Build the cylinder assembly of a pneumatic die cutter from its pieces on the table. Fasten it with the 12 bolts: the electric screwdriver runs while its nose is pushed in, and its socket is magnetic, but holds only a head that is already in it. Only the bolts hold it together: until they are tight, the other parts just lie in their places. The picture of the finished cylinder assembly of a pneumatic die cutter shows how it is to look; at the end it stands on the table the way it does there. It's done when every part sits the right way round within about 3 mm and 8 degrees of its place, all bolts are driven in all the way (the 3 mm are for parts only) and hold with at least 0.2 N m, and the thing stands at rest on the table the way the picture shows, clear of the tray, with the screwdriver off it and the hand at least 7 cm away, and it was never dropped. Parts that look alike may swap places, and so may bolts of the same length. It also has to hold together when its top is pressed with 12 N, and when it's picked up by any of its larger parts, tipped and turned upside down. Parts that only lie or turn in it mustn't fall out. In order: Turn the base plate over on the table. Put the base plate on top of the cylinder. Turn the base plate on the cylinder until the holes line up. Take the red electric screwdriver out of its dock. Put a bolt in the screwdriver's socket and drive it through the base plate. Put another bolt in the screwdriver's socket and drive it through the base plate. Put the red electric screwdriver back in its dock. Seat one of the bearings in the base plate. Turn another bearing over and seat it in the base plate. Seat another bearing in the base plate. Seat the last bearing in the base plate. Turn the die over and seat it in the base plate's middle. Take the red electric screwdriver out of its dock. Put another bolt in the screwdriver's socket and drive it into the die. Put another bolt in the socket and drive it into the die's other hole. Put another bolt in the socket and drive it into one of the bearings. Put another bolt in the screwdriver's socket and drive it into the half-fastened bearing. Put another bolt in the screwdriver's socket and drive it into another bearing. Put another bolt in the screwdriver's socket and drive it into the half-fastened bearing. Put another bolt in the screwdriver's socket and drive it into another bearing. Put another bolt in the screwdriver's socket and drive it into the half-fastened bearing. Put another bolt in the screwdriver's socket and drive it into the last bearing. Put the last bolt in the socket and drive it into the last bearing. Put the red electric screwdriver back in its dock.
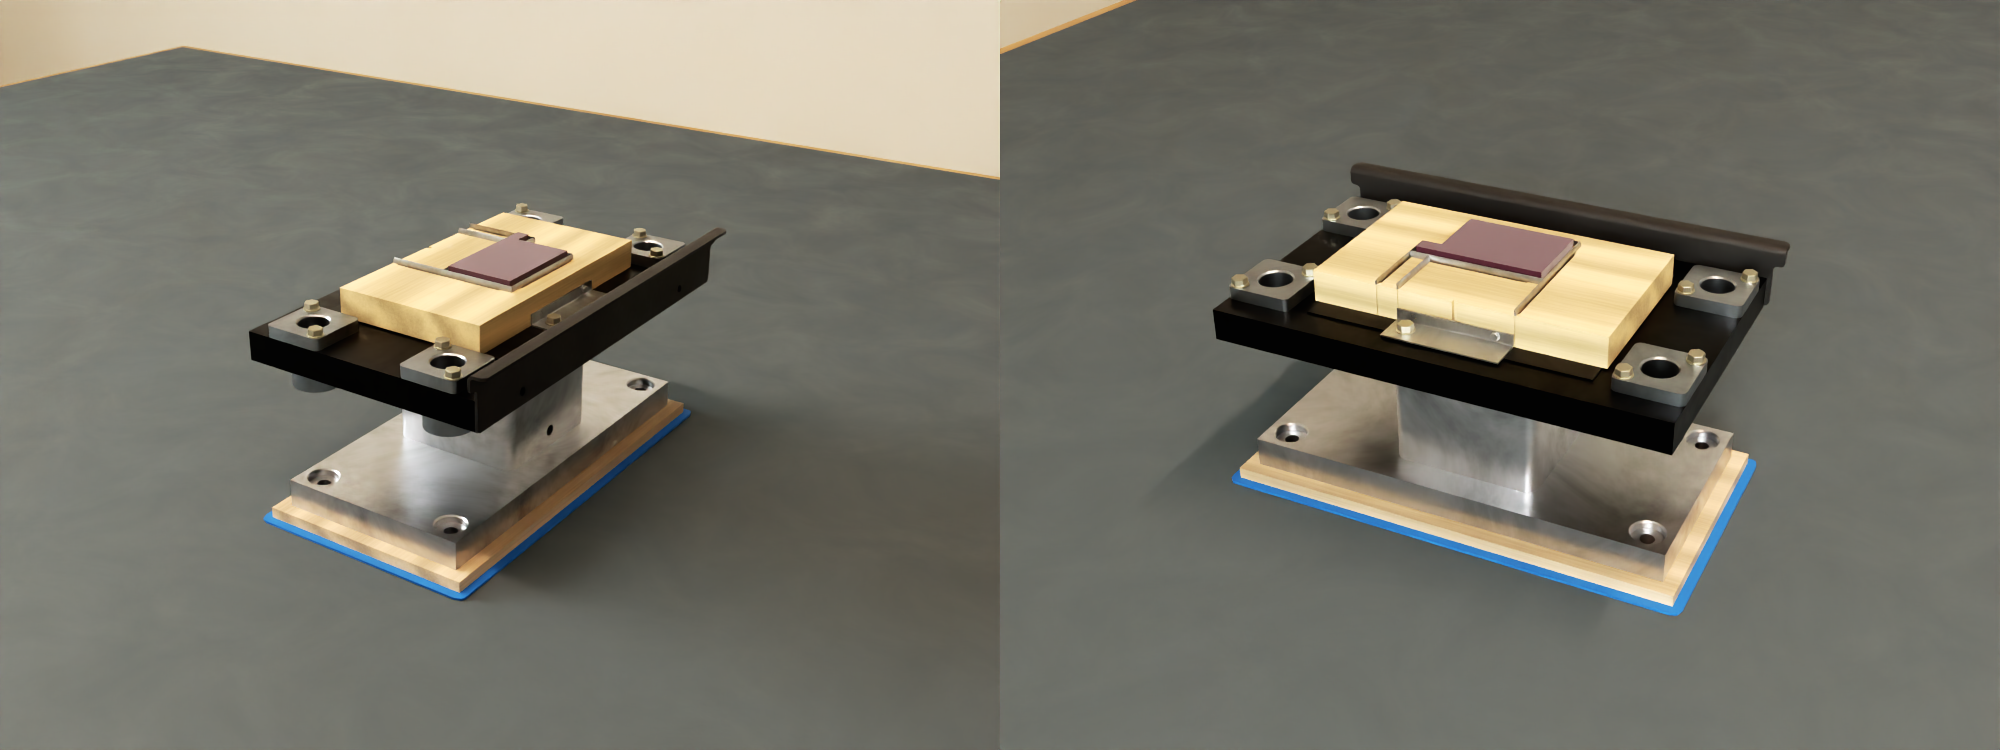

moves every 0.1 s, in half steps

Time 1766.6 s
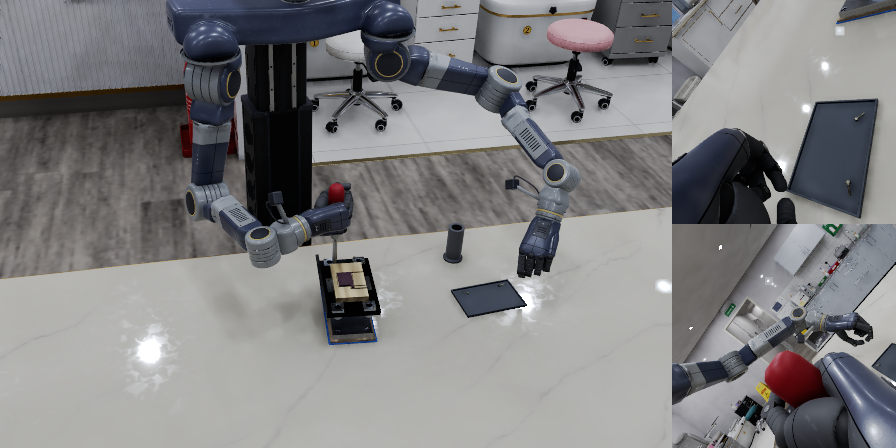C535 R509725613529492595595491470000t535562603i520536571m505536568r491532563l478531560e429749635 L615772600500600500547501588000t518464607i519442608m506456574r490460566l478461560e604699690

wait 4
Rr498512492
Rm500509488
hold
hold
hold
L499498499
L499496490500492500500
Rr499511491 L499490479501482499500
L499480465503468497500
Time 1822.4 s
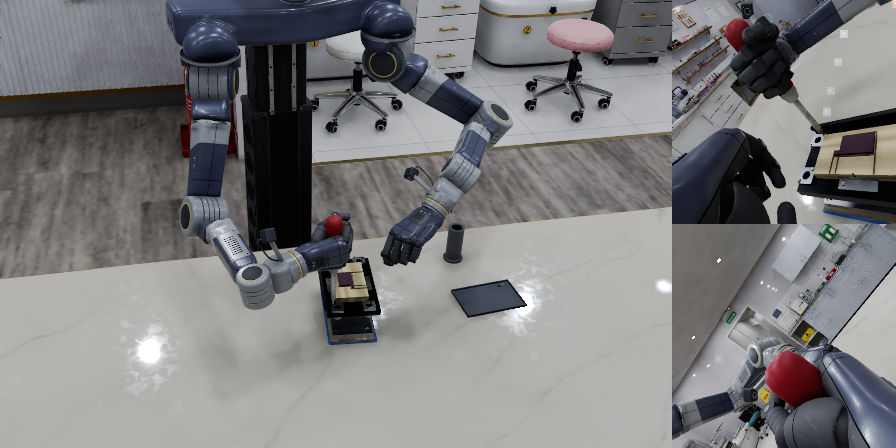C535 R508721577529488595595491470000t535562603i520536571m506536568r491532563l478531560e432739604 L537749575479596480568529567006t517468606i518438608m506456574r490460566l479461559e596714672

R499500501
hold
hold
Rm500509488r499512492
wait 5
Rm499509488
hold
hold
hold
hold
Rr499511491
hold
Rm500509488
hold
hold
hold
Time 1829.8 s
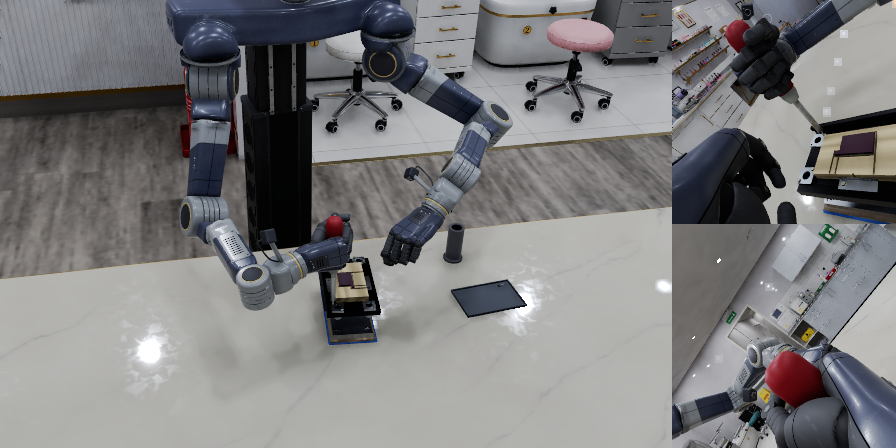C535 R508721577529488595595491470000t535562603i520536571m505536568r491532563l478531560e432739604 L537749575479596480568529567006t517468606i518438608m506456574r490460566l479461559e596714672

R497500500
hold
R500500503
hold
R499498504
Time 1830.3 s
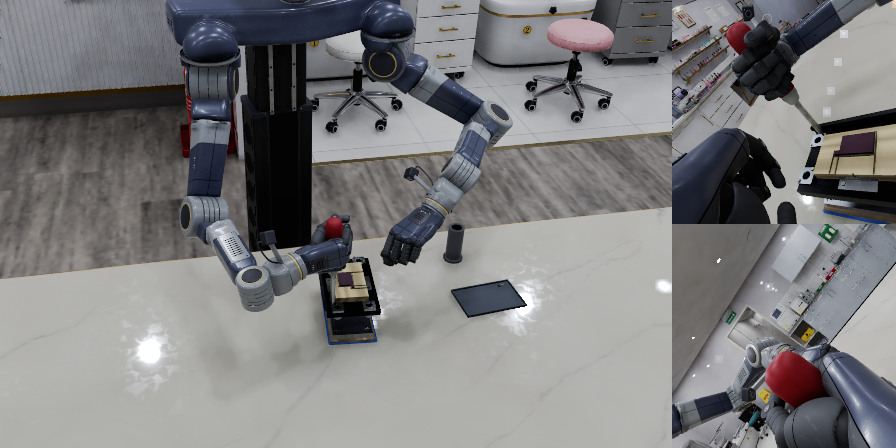C535 R508722577529488595595491470000t535562603i520536571m505536568r491532563l478531560e432739604 L537749575479596480568529567006t517468606i518438608m506456574r490460566l479461559e596714672

R499498504m501509488
R499498504
R497498503
R496498501
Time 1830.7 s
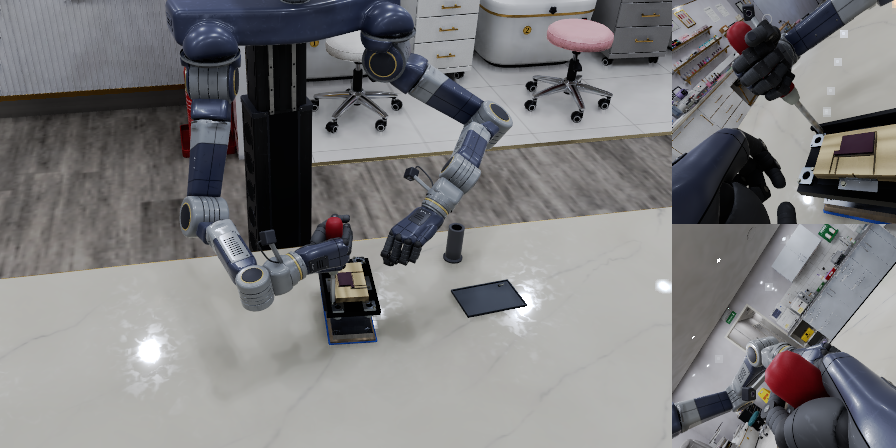C535 R508722577529489595595491470000t535562603i520536571m506536568r491532563l478531560e432739604 L537749575479596480568529567006t517468606i518438608m506456574r490460566l479461559e596714672

hold
R499500499
Rm500509488
hold
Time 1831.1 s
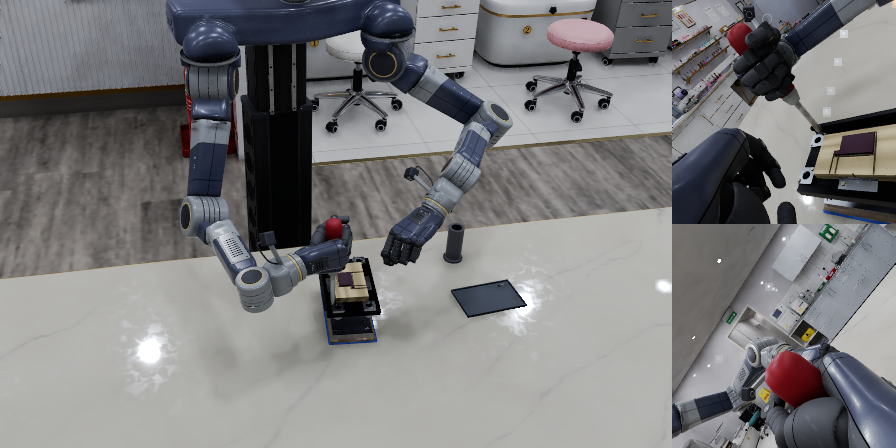C535 R507722577528488595595491470000t535562603i520536571m506536568r491532563l478531560e432739604 L537749575479596480568529567006t517468606i518438608m506456574r490460566l479461559e596714672

R500498503
Ri502510484
R499500504r498512492
hold
Rm499509488
hold
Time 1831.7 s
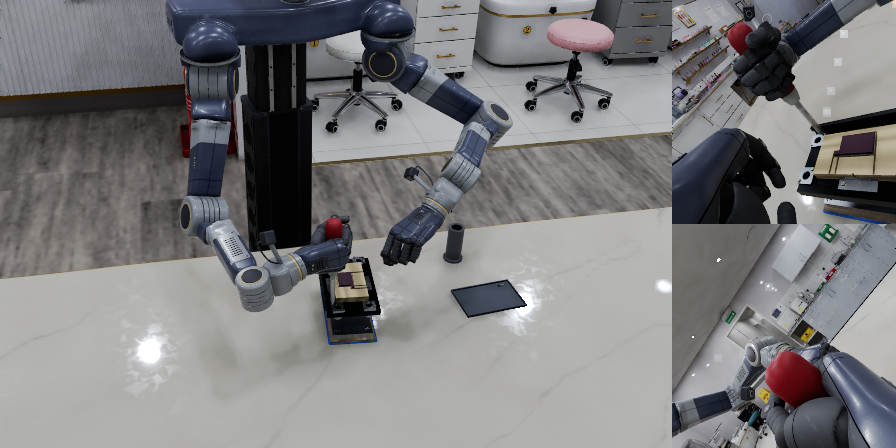C535 R508722577529489595595491470000t535562603i520536571m505536568r490533563l478531560e432739604 L537749575479596480568529567006t517468606i518438608m506456574r490460566l479461559e596714672

hold
hold
hold
hold
hold
Rm500509488r499511491
hold
hold
hold
hold
hold
hold
Rm501509488
hold
hold
hold
hold
hold
Ri502510484m500509488
hold
hold
hold
Rr499512492
Rm499509488
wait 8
Rm500508488r499511491
hold
hold
hold
Ri503509484
hold
hold
hold
Rm501509488
hold
hold
hold
hold
hold
Rm500509488
Ri502509484
hold
hold
Rm499509488
hold
hold
hold
hold
hold
hold
hold
Rr498512492
Rm500509488
hold
hold
hold
hold
hold
R499498501
R499496501
R499494501m501509488
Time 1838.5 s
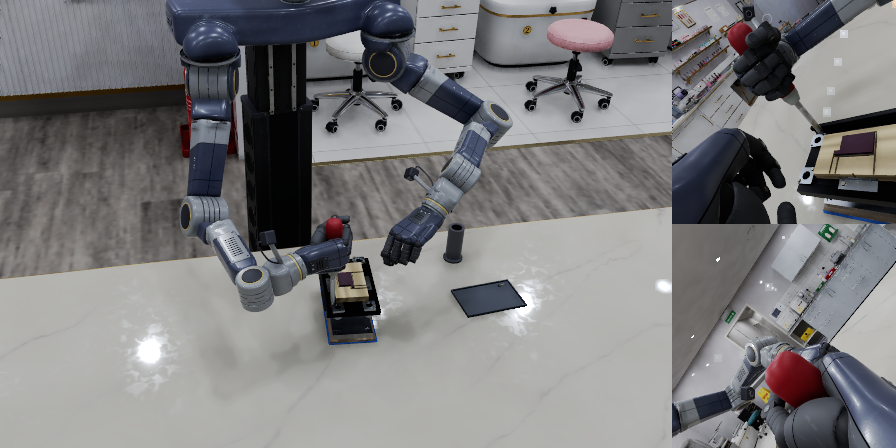C535 R508722577529489595595491470000t535562603i520536571m505536568r490533563l478531560e432739604 L537749575479596480568529567006t517468606i518438608m506456574r490460566l479461559e596714672

R499494501
Rr499511491
hold
hold
hold
Rm500509488
hold
hold
hold
hold
hold
Rm499509488
hold
hold
hold
hold
Rr499512492
Rm500509488
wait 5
Rl499509488
Rm501509488
hold
hold
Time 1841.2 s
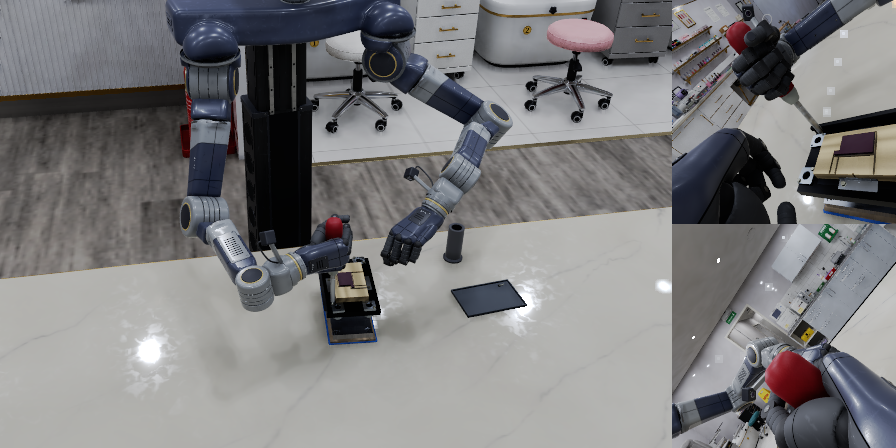C535 R508722577529488595595491470000t535562603i520536571m506536568r491532563l478531560e432739604 L537749575479596480568529567006t517468606i518438608m506456574r490460566l479461559e596714672

Rl500510488
hold
hold
Rm500509488r499511491l500510488
hold
hold
Rl501509488
hold
hold
hold
Rm499509488
hold
hold
hold
hold
hold
Rm500509488
hold
Rr499512492
Rl500509489
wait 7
Rm501509488
hold
Rr498511492
hold
Rm500509488
hold
hold
Rr499511491
hold
hold
hold
hold
hold
Rm499509488
hold
hold
R500496503
hold
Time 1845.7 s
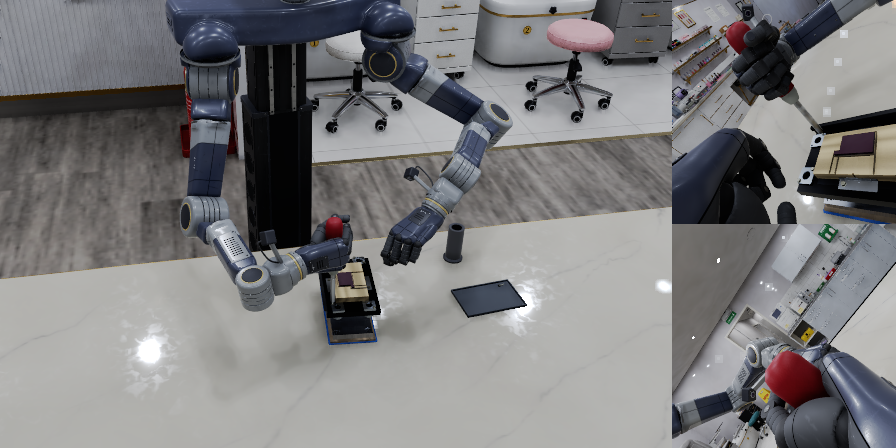C535 R508721577529488595595491470000t535562603i520536571m505536568r491532563l478531560e432739604 L537749575479596480568529567006t517468606i518438608m506456574r490460566l479461559e596714672

R500498503m500509488r499512492
hold
R500498503
R500498503
R501498504
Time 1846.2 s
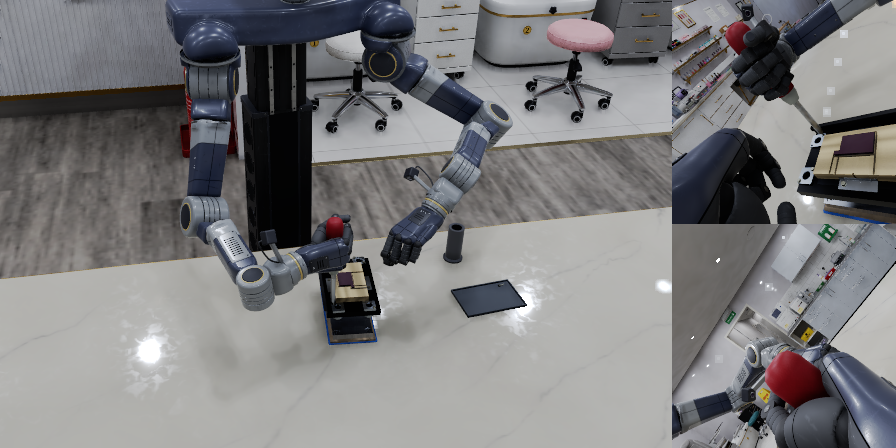C535 R508722577529488595595491470000t535562603i520536571m505536568r491532563l478531560e432739604 L537749575479596480568529567006t517468606i518438608m506456574r490460566l479461559e596714672

R500500506e494498497
R497498506
hold
hold
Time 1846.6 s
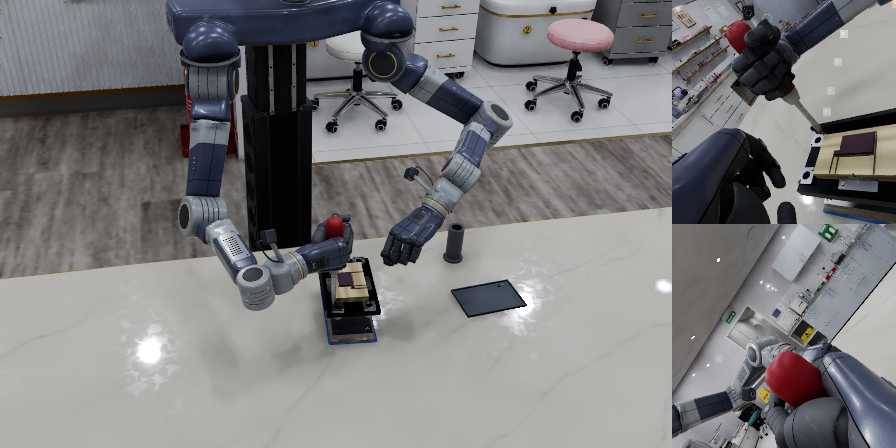C535 R508722577529489595595491470000t535562603i520536571m505536568r491533563l478531560e431739604 L537749575479596480568529567006t517468606i518438608m506456574r490460566l479461559e596714672

R497498500
R497498497m501509488
hold
R500498500
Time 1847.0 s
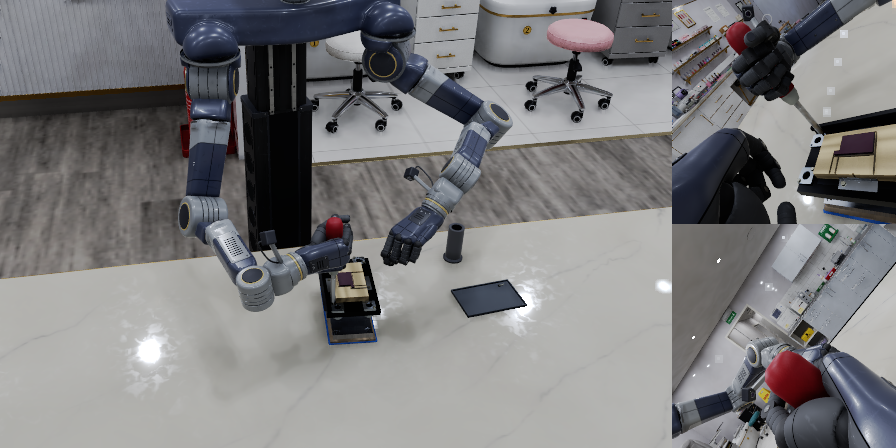C535 R508722577529488595595491470000t535562603i520536571m506536568r491532563l478531560e431739603 L537749575479596480568529567006t517468606i518438608m506456574r490460566l479461559e596714672

R501498501
R501498504
Rm500509488
R499498504
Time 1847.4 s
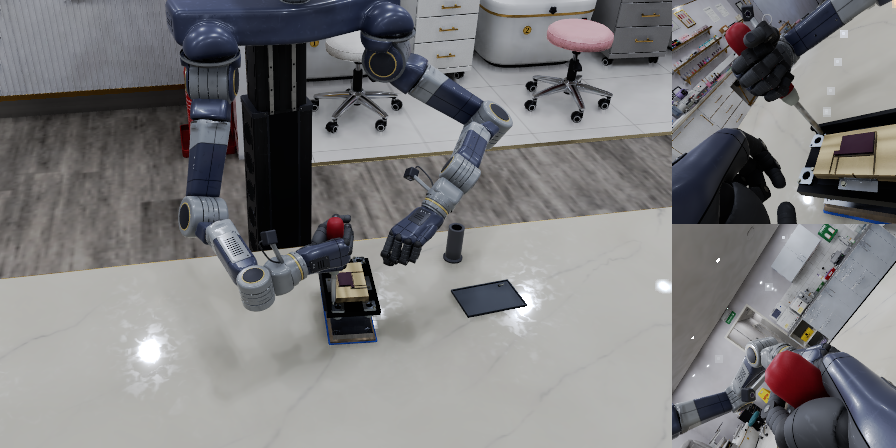C535 R508722577529488595595491470000t535562603i520536571m506536568r491532563l478531560e432739604 L537749575479596480568529567006t517468606i518438608m506456574r490460566l479461559e596714672

R497498506
hold
R497498503i502510484
R496498501
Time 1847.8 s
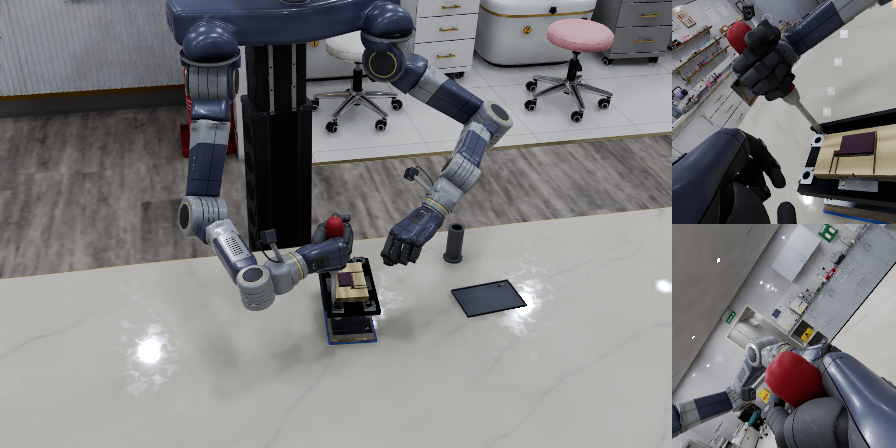C535 R508722577529489595595491470000t535562603i520536571m506536568r491533563l478531560e431739604 L537749575479596480568529567006t517468606i518438608m506456574r490460566l479461559e596714672

R497498500
R499500501m499509488
R500502503
hold
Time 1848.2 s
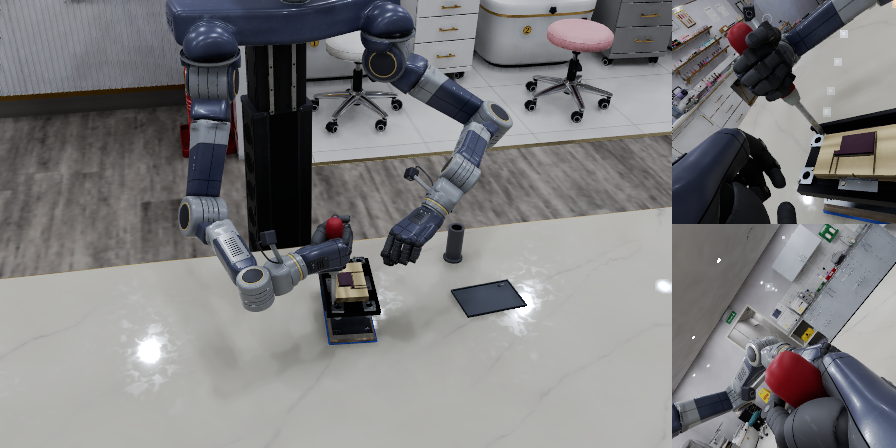C535 R508722577529489595595491470000t535562603i519536571m505536568r491533563l478531560e431739604 L537749575479596480568529567006t517468606i518438608m506456574r490460566l479461559e596714672

hold
hold
hold
Rm500509488
Rr499511491
hold
hold
Rl500509490
Rr498511491
hold
hold
hold
hold
Rl501509489
Rm501509488
hold
Ri503509484
Rr499511492l500509489
hold
hold
Rm500509488
hold
hold
hold
hold
Rm499509488
hold
Rr499511491
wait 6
Rm500509488
hold
hold
Rl500508488
hold
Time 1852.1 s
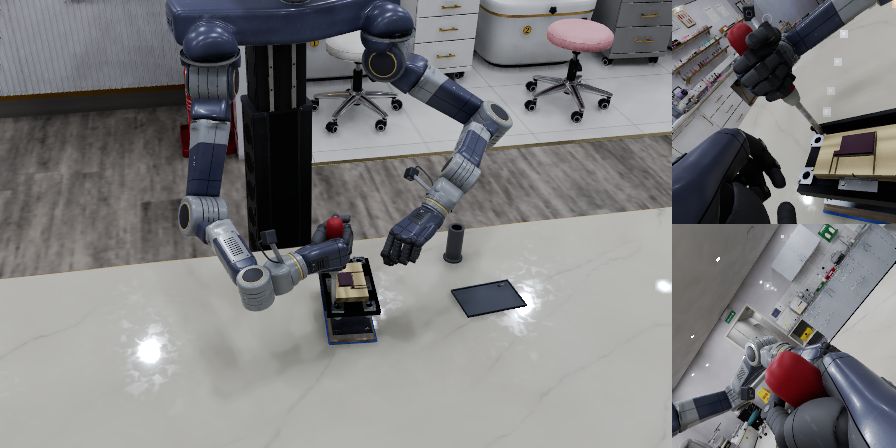C535 R508722577529489595595491470000t535562603i520536571m505536568r491532563l478531560e431739604 L537749575479596480568529567006t517468606i518438608m506456574r490460566l479461559e596714672

Ri502510484
hold
Rm501509489r499512492l500509489
hold
hold
hold
hold
Rm500509488
hold
hold
hold
hold
Rm499509488
hold
Rl501509489
hold
Rr499511491
hold
hold
Rm500509488
hold
Rl500509489
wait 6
R499496501
R499492501r498511492
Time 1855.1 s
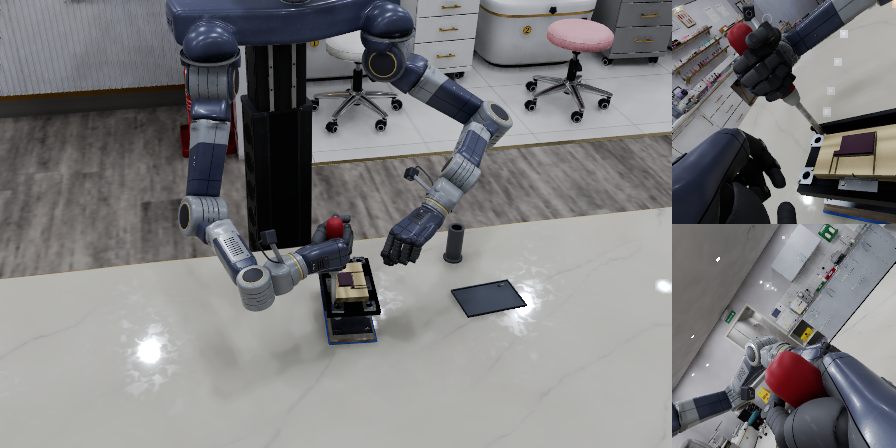C535 R508722577529489595595491470000t535562603i520536571m505536568r491532563l478531560e431739604 L537749575479596480568529567006t517468606i518438608m506456574r490460566l479461559e596714672

hold
hold
Rm501509488
hold
hold
hold
hold
Rm500509488
hold
Rr499511492
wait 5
Rm499509488
hold
hold
Ri503509484
Rr499511491
hold
hold
Rm500509488
hold
hold
hold
hold
Rm501509488
hold
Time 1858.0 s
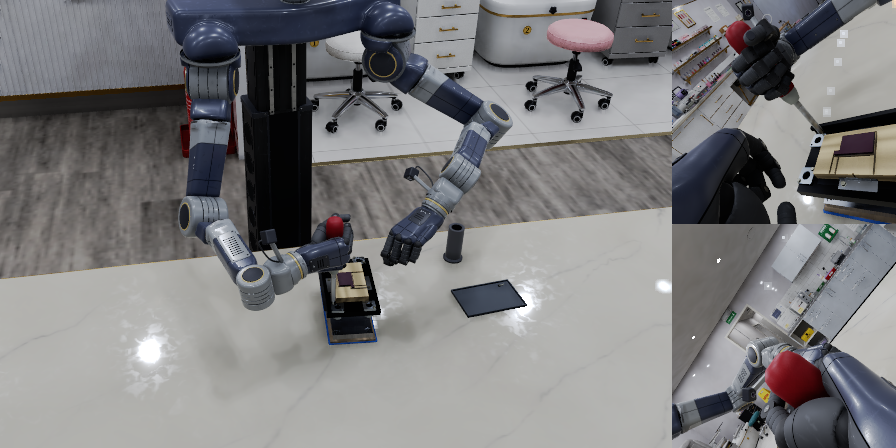C535 R508721577529488595595491470000t535562603i520536571m506536568r491533563l478531560e431739604 L537749575479596480568529567006t517468606i518438608m506456574r490460566l479461559e596714672

Ri502509484
hold
Rr499512492
hold
hold
Rm500508488
hold
hold
hold
Ri502510484
Rm499509488
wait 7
Rm500509488r499511491
hold
hold
hold
hold
Rm501509488
hold
hold
hold
hold
hold
hold
Rm500509488
hold
hold
hold
Rm499509488
hold
hold
hold
hold
hold
Rr498512492
hold
R497496500m500509488
R499498499
R500500500
